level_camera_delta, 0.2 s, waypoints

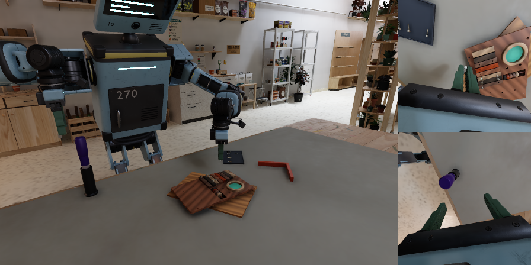R -439 190 675, 0 100 0, 49 0 -87, 85. L 77 384 846, -2 100 1, -6 1 -100, 6. Base. Camera 472, -1 31 95, 100 3 0

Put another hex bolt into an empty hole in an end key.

R500500500500500500500 L477503456498500478494 B500500500
